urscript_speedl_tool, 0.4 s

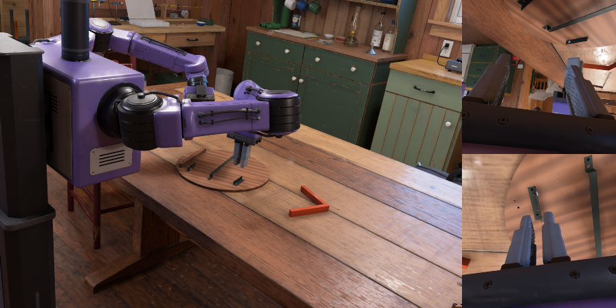R 97 561 1296, 0 100 0, -86 0 51, 14. L -38 491 1411, 19 69 -70, 96 0 27, 69. Base. Camera 639, 5 38 92, 99 -12 0

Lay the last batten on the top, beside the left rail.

speedl(in_tool([0.030, -0.047, -0.001, 0.01, 0.00, 0.11]), a=5) # right
rq_move(217) # right
speedl(in_tool([-0.030, 0.027, 0.031, 0.08, 0.01, 0.08]), a=5) # left
rq_move(67) # left
set_base([0.018, -0.001, -0.170])
